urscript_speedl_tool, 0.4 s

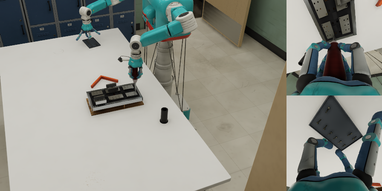R -422 1175 2258, 0 100 0, 51 0 -86, 13, tips 0 -14 111, 96 0 109, 0 13 111, -92 0 112. L -40 1051 1554, -3 100 1, -72 -2 69, 26, tips 0 21 122, 20 0 122, 0 -19 122, -19 0 122. Base. Camera 1233, 0 61 79, 100 -1 0

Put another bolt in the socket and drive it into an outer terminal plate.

speedl(in_tool([0.000, 0.000, 0.000, 0.00, 0.00, 0.00]), a=5) # right
rq_move(228) # right
set_thumb([0.000, 0.000, 0.000]) # right
set_index([0.000, 0.000, 0.000]) # right
set_middle([0.000, 0.000, 0.000]) # right
set_ring([0.000, 0.000, 0.000]) # right
speedl(in_tool([0.000, 0.000, 0.002, 0.00, 0.00, 0.00]), a=5) # left
rq_move(232) # left
set_thumb([0.000, 0.000, 0.000]) # left
set_index([0.000, 0.000, 0.000]) # left
set_middle([0.000, 0.000, 0.000]) # left
set_ring([0.000, 0.000, 0.000]) # left
set_base([0.000, 0.000, 0.000])
